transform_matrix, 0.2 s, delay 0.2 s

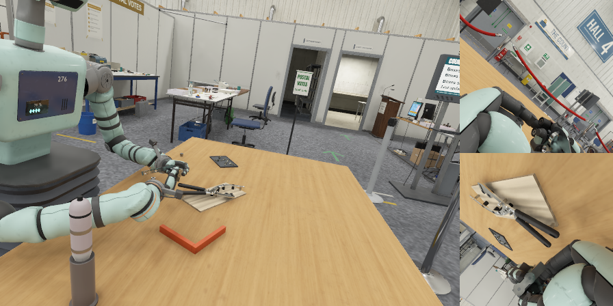R 472 78 133, 4 85 52, -13 52 -84, 0, tips 13 31 104, 14 49 104, 6 38 52. L 469 84 124, 29 -95 8, -96 -29 -3, 17, tips 12 -19 104, 13 -60 105, 5 -38 53. Base. Camera 746 -626 449, -16 94 -30, 97 21 14
right matrix: 0.990 -0.132 0.039 0.472 0.036 0.522 0.852 0.078 -0.133 -0.843 0.522 0.133; gripper: 0.000; thumb: 0.013 0.031 0.104; index: 0.014 0.049 0.104; middle: 0.006 0.038 0.052
left matrix: -0.048 -0.956 0.288 0.469 0.066 -0.291 -0.954 0.084 0.997 -0.026 0.077 0.124; gripper: 0.017; thumb: 0.012 -0.019 0.104; index: 0.013 -0.060 0.105; middle: 0.005 -0.038 0.053
base: 0.000 0.000 0.000

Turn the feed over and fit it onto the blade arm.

right matrix: 0.990 -0.132 0.038 0.472 0.036 0.521 0.853 0.079 -0.133 -0.843 0.521 0.133; gripper: 0.030; thumb: 0.013 0.009 0.104; index: 0.012 0.073 0.104; middle: 0.006 0.037 0.060
left matrix: -0.048 -0.956 0.288 0.469 0.066 -0.291 -0.955 0.084 0.997 -0.027 0.077 0.125; gripper: 0.001; thumb: 0.013 -0.026 0.103; index: 0.014 -0.051 0.104
